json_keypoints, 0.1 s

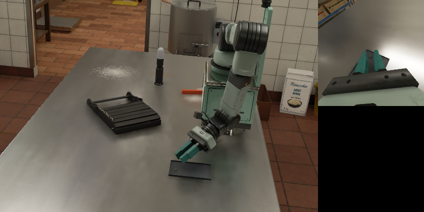R 160 382 51, 68 54 -51, 61 -79 -2, 20. Camera 143 1740 874, 7 -90 -42, -99 -11 6
{"arm": {"points": [79.1, 317.9, 111.8, 148.0, 398.0, 51.6, 172.5, 366.1, 50.6]}}

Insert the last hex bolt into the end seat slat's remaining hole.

{"arm": {"points": [78.7, 315.0, 99.7, 141.7, 399.0, 38.2, 168.6, 369.1, 38.1]}}
